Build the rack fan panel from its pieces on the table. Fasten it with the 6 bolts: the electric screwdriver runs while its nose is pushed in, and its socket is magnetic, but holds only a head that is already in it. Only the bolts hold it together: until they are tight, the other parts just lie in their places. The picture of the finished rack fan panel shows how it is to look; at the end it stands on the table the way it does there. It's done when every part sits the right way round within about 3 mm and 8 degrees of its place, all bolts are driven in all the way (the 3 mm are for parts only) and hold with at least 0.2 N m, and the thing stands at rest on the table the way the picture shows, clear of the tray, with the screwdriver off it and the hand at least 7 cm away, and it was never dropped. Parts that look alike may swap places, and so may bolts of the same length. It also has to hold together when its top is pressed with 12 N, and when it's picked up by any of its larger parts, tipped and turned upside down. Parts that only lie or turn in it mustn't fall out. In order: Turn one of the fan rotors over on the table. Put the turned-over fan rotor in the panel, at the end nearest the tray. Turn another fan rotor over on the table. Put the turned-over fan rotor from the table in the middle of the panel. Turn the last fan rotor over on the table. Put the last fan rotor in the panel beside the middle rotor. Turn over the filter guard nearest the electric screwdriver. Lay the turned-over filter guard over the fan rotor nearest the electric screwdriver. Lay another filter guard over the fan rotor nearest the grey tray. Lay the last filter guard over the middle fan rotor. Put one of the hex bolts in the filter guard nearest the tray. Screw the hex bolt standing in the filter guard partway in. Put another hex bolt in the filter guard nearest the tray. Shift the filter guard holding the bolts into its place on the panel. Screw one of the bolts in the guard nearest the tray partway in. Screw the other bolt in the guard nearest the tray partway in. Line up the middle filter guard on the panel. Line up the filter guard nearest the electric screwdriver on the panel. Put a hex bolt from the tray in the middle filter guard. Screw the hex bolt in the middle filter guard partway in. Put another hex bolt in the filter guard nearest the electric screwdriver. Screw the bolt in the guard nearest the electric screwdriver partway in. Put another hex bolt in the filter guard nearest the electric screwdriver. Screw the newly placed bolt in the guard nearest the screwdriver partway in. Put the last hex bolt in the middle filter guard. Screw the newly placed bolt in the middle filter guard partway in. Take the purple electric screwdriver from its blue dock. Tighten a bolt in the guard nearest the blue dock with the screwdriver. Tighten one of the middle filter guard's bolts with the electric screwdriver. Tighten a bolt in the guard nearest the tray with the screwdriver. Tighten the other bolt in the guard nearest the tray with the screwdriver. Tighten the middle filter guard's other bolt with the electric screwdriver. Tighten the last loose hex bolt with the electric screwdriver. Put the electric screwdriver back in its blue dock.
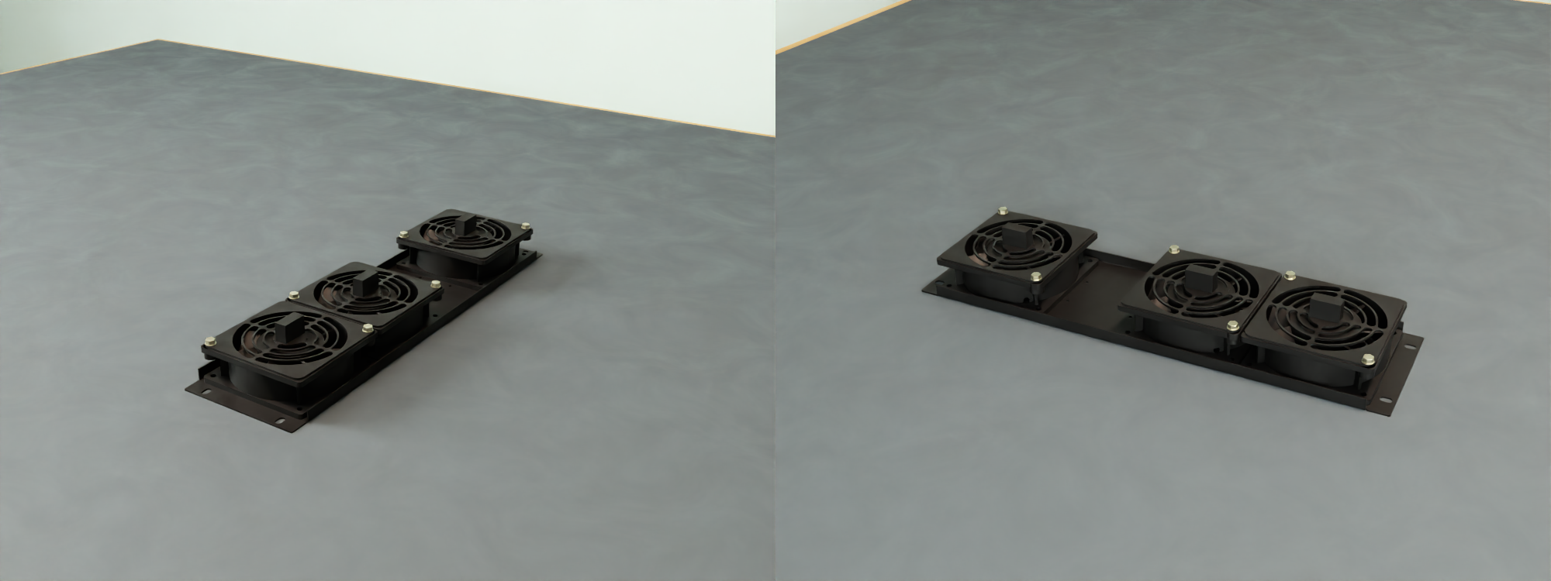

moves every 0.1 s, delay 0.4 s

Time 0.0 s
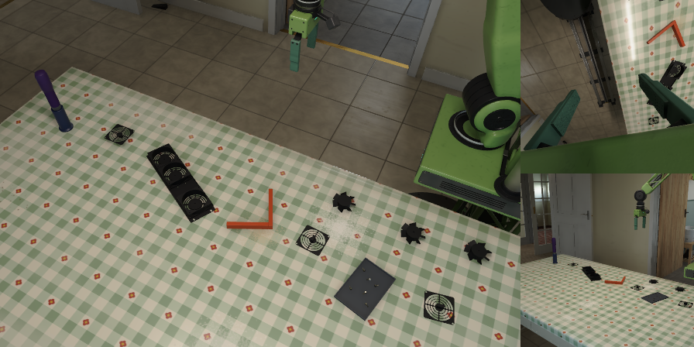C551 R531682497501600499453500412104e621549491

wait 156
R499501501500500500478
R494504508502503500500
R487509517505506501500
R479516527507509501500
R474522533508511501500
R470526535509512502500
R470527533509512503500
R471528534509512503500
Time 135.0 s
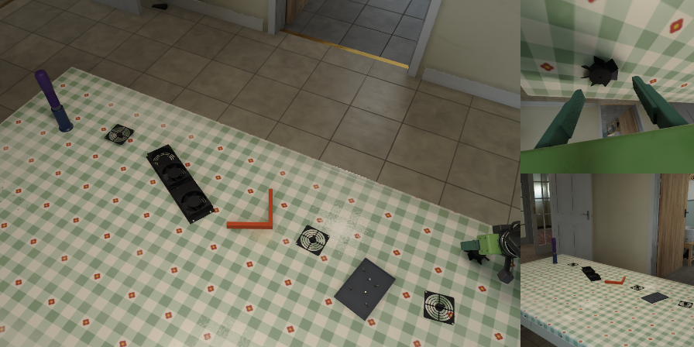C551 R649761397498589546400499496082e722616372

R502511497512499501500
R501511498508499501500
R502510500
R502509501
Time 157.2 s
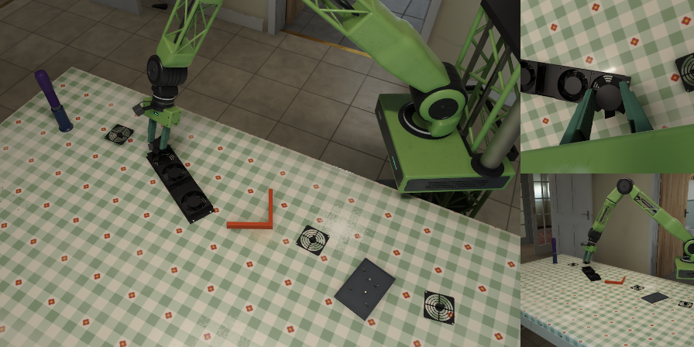C551 R420754480475590465418500557040e501603501

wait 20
R500501500
R502508497
R504516494
R503519493499500499500
R502516495498500497500
R501514497498500496500
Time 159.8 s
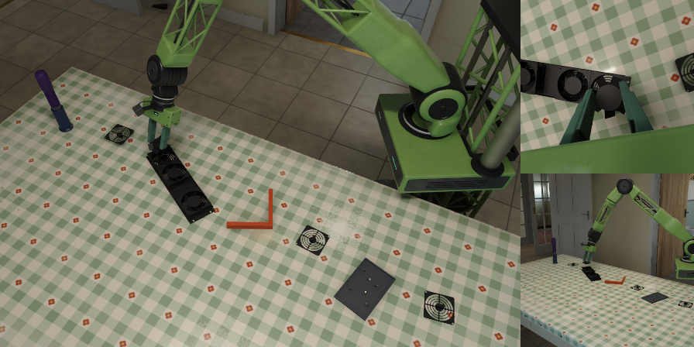C551 R420754480475590465418500557040e500603501

R501513499497500495500
R500512500497500495500
R500510501497500496500
R500509500
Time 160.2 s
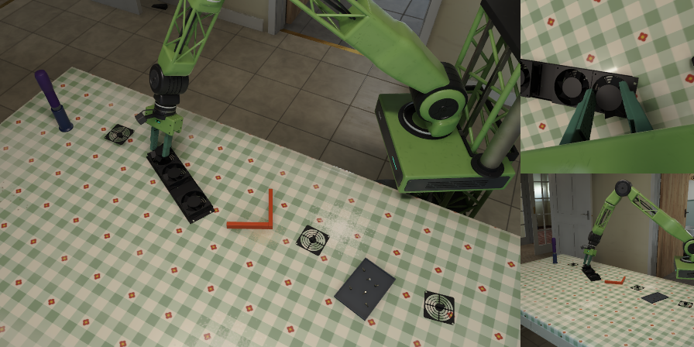C551 R421760478477590464418502557040e497607500

R500508500
R500505499
R500501500
R499502500
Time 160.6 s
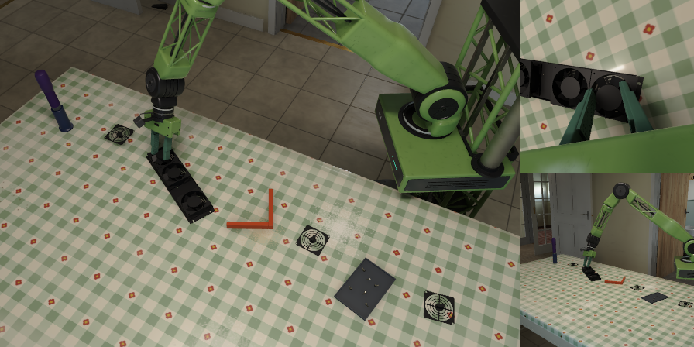C551 R422765478484590459419512557040e493612502

R498501501501500501500
R498501501501500502500
R499501501501500502500
R499500501501500503500
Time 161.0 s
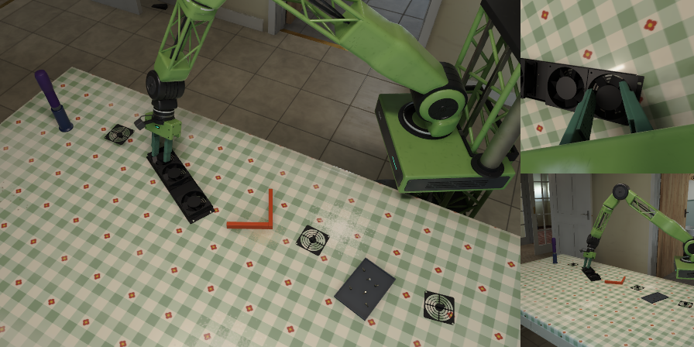C551 R422767478483590459419511557040e492613502

R499500500502500503500
R499501500502500503500
R500501500502500503500
R500501500502500503500
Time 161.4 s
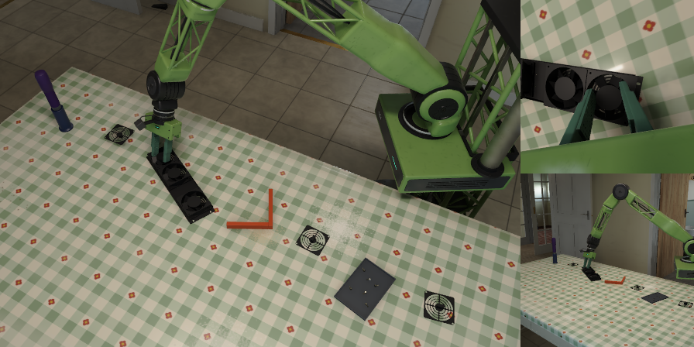C551 R421767478482590460419509557040e492613502

R500501500502500502500
R500502499
R499502499500500501500
hold
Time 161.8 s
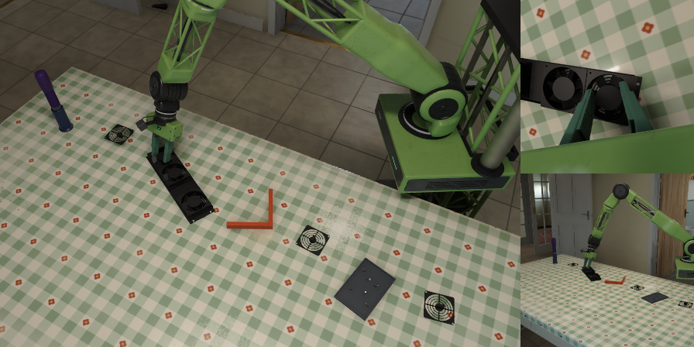C551 R421767478478590463418504557040e493612501

hold
hold
hold
hold
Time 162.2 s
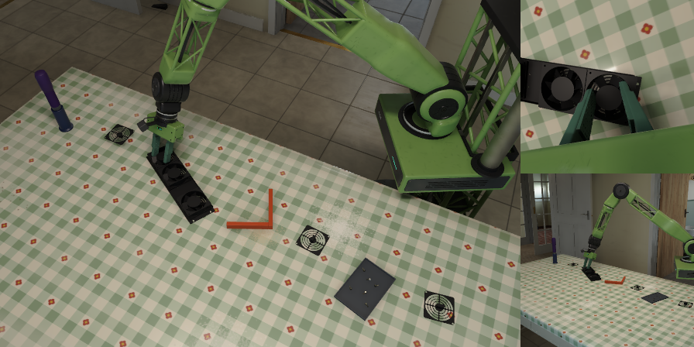C551 R421767478476590465418500557040e493611500

R499501499
R499500499502500503500
R499498499504500506500
R500498499504500507500
R501498500503500505500
R500500500
R500502500
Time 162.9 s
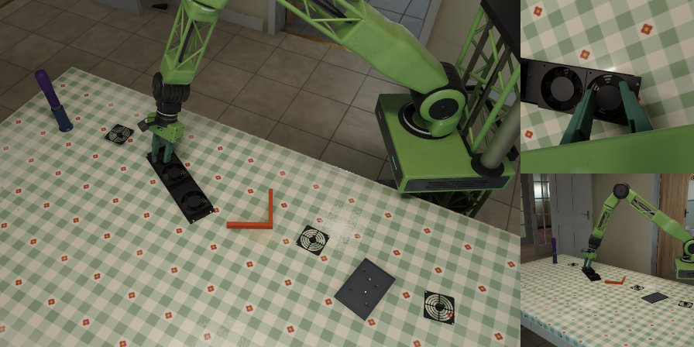C551 R421767478474590466418498557040e494611499

hold
R500501500
R501501500499500499500
R501501499
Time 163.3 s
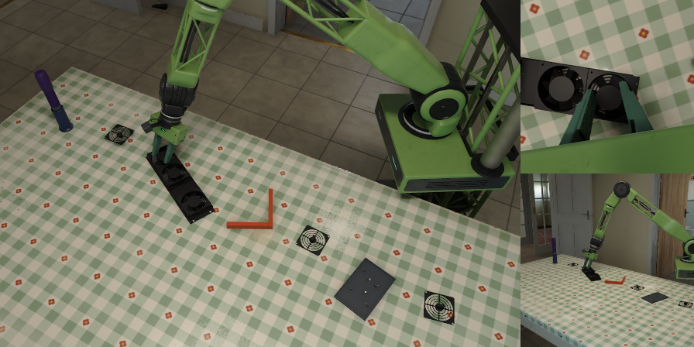C551 R421767478468590470419490557040e495609498

R501501499499500498500
R502501499499500498500
R501500499498500498500
R501500500498500497500
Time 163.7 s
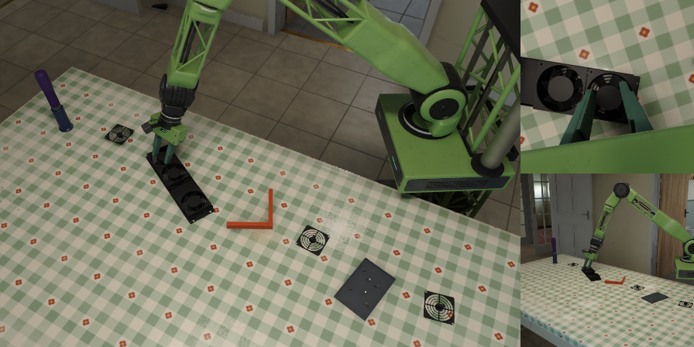C551 R421767478469590470419491557040e495610498

R501501500498500496500
R500501500498500497500
R500501500498500497500
R500502500
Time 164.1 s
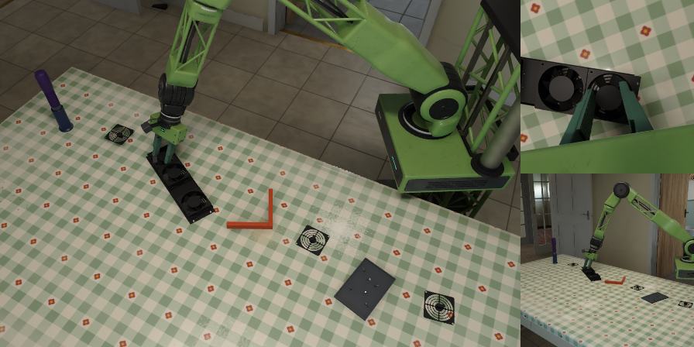C551 R422767478470590468418494558040e495610498

R499502500499500499500
R499503500
hold
hold
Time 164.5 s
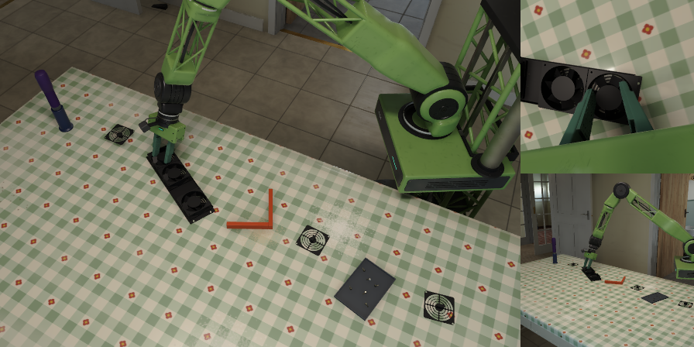C551 R422767478474590466418499557040e494611500

hold
hold
hold
R500502500499500499500
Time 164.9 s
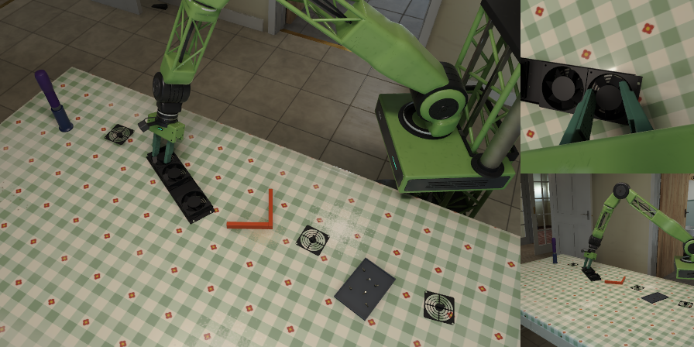C551 R422767478476590464418501558040e494611500

R500500501497500496500
R500499501496500494500
R499498501497500494500
R499498500498500496500
R500500500
R500502500
hold
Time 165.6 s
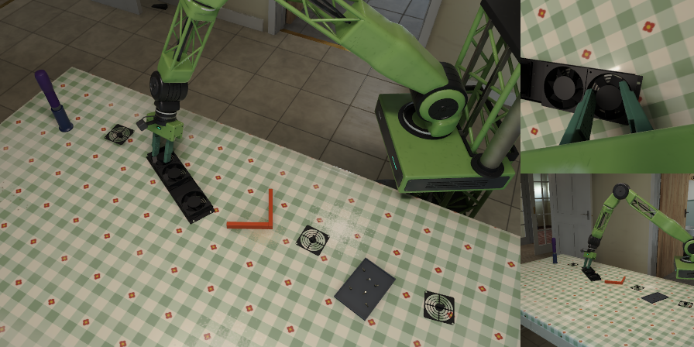C551 R422767478480590461418507557040e493612501

R500501501
R500501501500500501500
R499501501501500501500
R499501502501500502500
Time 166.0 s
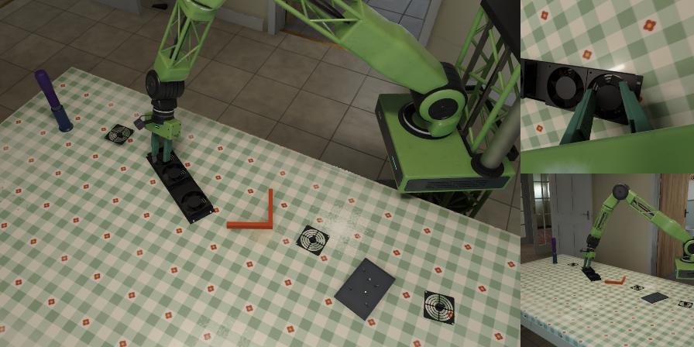C551 R421767478483590460419511557040e492613502

R499501502501500502500
R499501502502500503500
R500502501503500503500
R500502501503500503500
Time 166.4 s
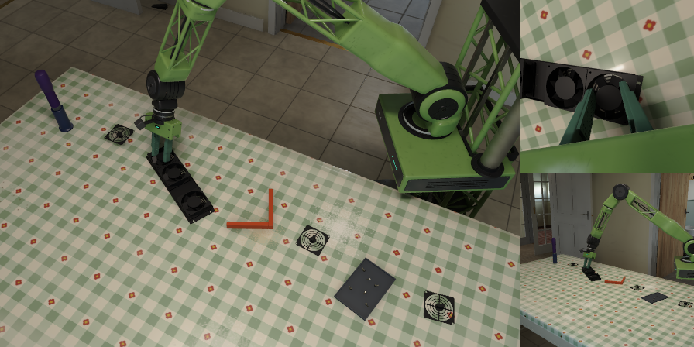C551 R421767478483590460419510557040e492613502

R500502501502500503500
R500502500
R500502500501500502500
hold
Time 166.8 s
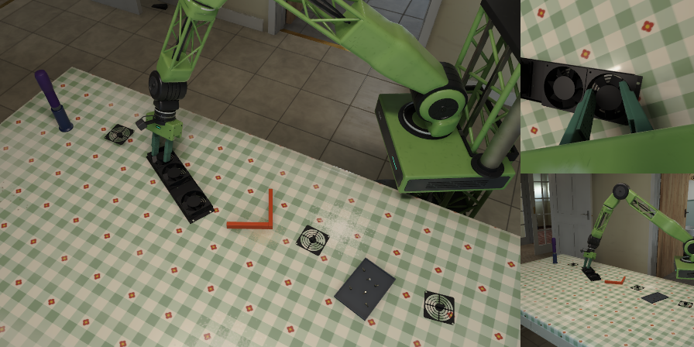C551 R421767478479590462418505557040e493612501

R500503500
hold
hold
hold
